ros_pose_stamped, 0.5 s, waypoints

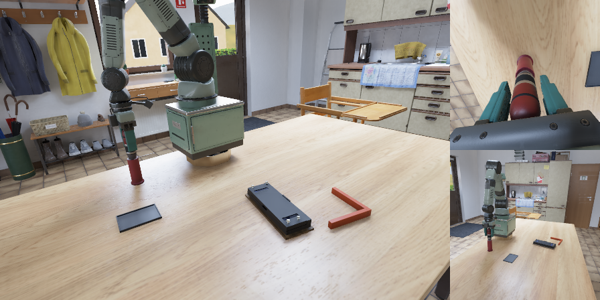R 21 -319 906, 0 0 -100, 100 1 0, 50. Camera 888 -491 1195, -78 50 -37, 56 82 -6
pose: {position: {x: 0.0207, y: -0.3193, z: 0.9063}, orientation: {x: -0.705, y: -0.709, z: -0.001, w: 0.001}}
gripper: {position: 0.0500}

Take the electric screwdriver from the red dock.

pose: {position: {x: 0.0207, y: -0.3195, z: 0.9059}, orientation: {x: -0.705, y: -0.709, z: 0.000, w: 0.000}}
gripper: {position: 0.0000}
